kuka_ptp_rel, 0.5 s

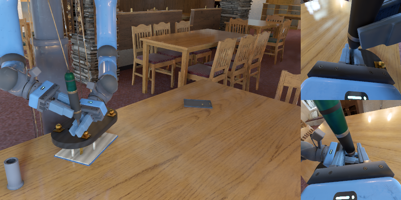R joints 13 -8 110 60 -66 126, 520 -134 212, 65 66 -37, 65 -74 -18, 38. L joints -27 6 84 45 -40 123, 531 -132 135, 46 -76 -45, -87 -50 -5, 14. Torso joints 724. Base. Camera 1291 -403 573, -74 55 -38, 58 81 3

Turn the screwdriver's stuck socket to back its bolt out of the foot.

R: PTP_REL {A1 0.95, A2 2.02, A3 -2.00, A4 2.27, A5 -4.33, A6 -3.61}
R: GRIP(36.6)
L: PTP_REL {A1 0.45, A2 0.09, A3 -0.02, A4 1.06, A5 -0.97, A6 -1.29}
L: GRIP(24.1)
